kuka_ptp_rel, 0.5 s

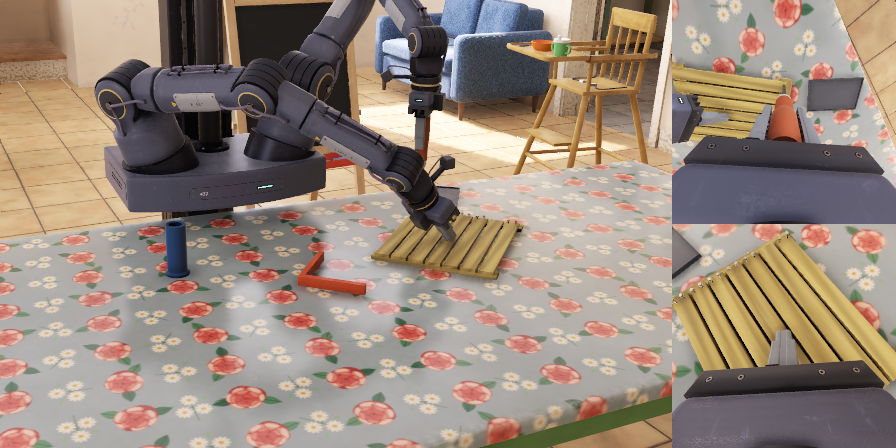R joints -37 94 14 41 12 41 105, 443 375 791, -15 63 -76, 97 24 0, 0. L joints -54 -30 -75 125 -53 67 50, 248 414 939, 0 0 -100, -73 69 0, 34. Torso joints 508. Base. Camera 1851 -559 1446, -84 40 -36, 42 91 2

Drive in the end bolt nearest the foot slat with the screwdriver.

R: PTP_REL {A1 -0.02, A2 0.04, A3 -0.01, A4 -0.08, A5 0.00, A6 0.05, A7 0.02}
L: PTP_REL {A1 -1.84, A2 0.22, A3 -3.32, A4 0.81, A5 -1.25, A6 -2.15, A7 0.64}
L: GRIP(0.0)
